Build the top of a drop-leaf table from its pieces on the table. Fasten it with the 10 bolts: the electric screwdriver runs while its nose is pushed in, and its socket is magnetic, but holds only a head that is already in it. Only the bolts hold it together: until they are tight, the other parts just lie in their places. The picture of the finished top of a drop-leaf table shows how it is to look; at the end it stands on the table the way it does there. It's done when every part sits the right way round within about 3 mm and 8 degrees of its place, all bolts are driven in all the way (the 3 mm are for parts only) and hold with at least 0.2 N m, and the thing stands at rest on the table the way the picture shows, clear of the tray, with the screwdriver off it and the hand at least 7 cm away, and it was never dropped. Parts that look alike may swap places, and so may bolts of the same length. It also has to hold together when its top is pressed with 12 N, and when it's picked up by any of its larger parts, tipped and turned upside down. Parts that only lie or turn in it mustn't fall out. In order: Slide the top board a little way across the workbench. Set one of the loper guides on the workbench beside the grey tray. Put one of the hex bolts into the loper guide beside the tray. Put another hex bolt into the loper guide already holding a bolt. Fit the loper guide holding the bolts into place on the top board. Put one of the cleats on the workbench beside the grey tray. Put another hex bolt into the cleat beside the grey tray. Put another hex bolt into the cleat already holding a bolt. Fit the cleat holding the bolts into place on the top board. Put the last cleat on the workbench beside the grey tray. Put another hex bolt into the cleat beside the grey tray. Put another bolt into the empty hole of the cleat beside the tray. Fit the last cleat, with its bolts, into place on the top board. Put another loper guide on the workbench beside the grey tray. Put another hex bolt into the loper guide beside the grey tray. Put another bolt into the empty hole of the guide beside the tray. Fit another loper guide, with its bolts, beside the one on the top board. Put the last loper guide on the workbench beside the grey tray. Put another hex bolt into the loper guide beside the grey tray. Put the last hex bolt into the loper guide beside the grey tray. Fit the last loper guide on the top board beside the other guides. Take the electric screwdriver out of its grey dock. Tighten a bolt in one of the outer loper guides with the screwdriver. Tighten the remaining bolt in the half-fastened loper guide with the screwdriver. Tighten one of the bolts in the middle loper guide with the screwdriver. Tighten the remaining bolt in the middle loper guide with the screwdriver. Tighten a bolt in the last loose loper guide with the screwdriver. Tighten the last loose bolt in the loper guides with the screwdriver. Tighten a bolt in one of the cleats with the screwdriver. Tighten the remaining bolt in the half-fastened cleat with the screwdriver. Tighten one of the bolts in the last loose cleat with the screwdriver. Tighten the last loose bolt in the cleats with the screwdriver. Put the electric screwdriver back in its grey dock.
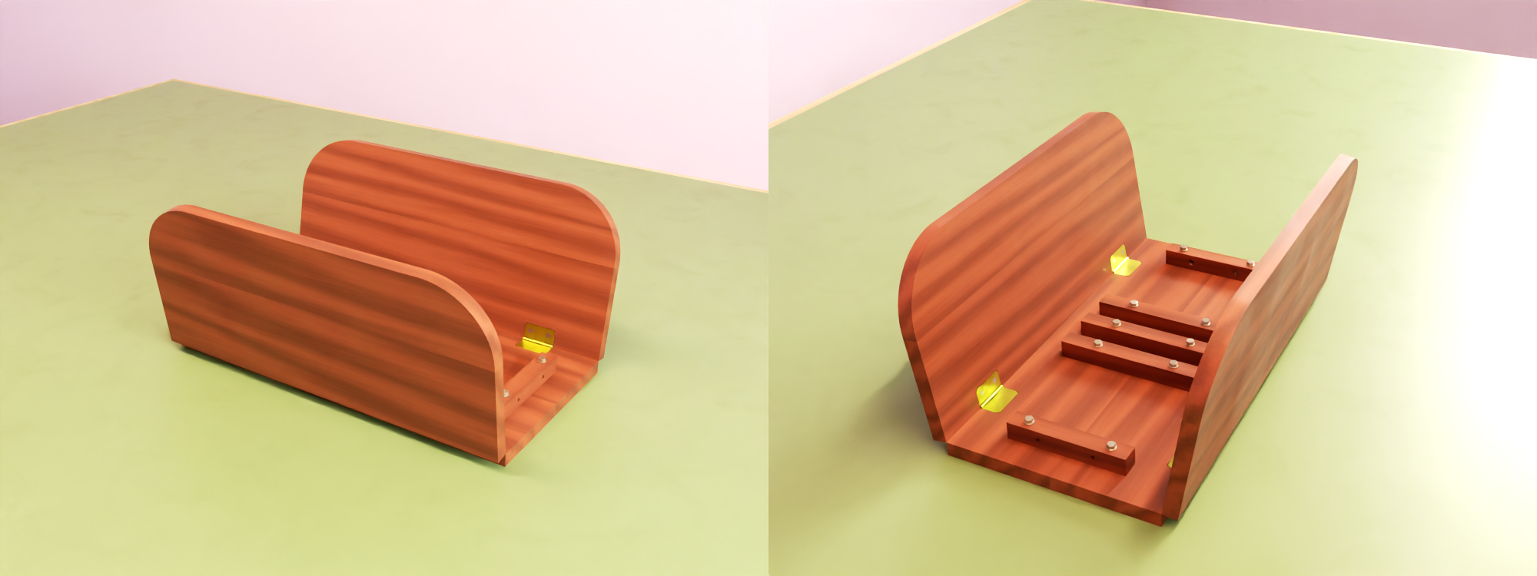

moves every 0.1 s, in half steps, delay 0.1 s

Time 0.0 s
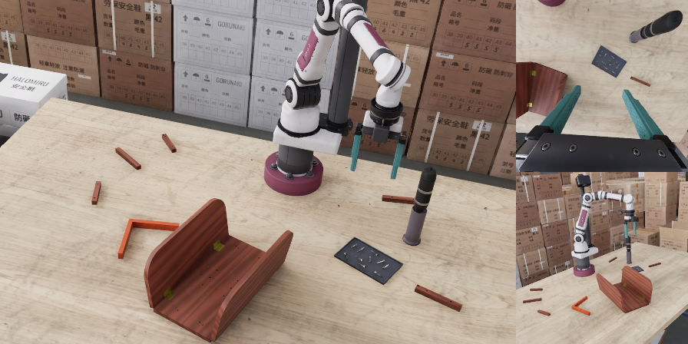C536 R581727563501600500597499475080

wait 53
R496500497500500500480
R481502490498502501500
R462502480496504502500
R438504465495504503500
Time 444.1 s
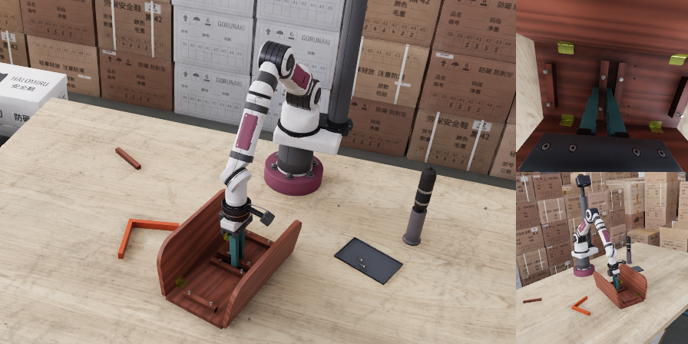C536 R506795556507600495448500414012

R500506500
hold
R500504500
hold
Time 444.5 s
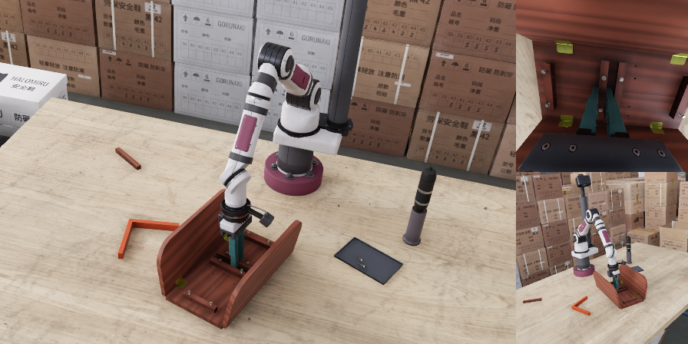C536 R506795556507600495448500415012

hold
hold
hold
hold
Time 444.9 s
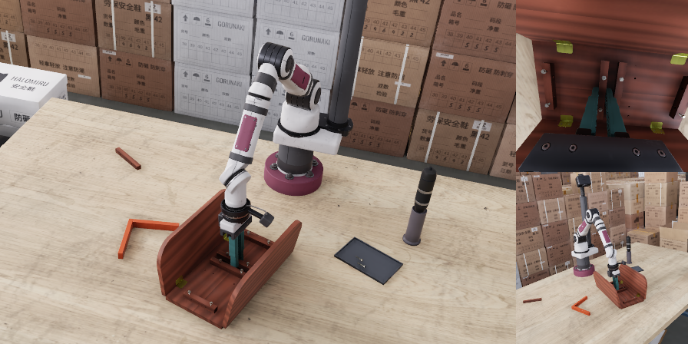C536 R505796556507600495448500415012

hold
hold
hold
R500504500
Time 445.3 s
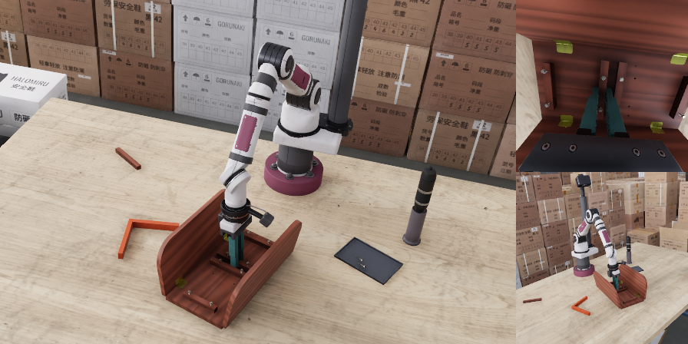C536 R505796556507600495448500415012

R500506500
hold
hold
R500506500499500498500
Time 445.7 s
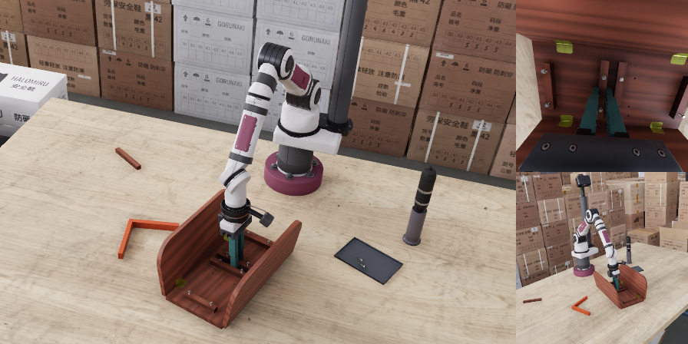C536 R505796556507600495448500415012

hold
hold
hold
hold
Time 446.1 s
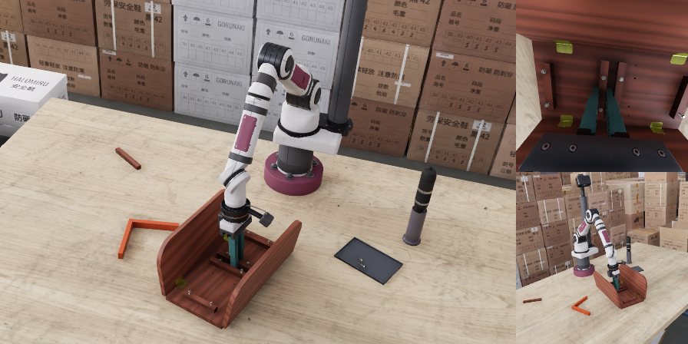C536 R505796556507600495448500415012

hold
hold
hold
hold
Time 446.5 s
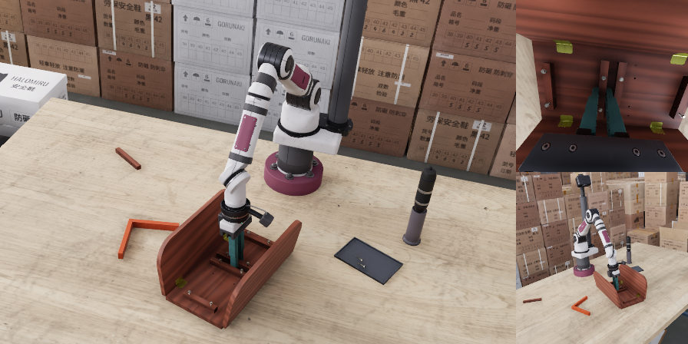C536 R505796556507600495448500415012

hold
hold
hold
R501506502
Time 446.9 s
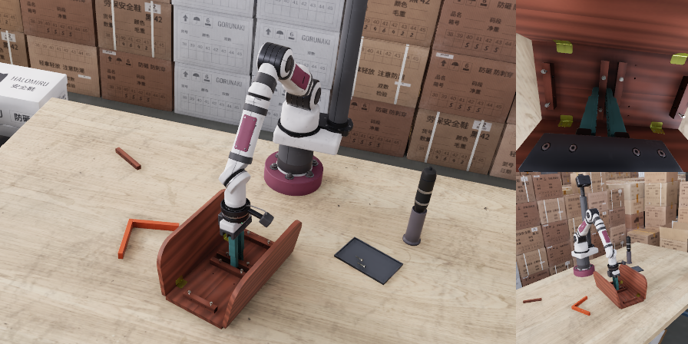C536 R505796556507600495448500415012

hold
hold
hold
hold
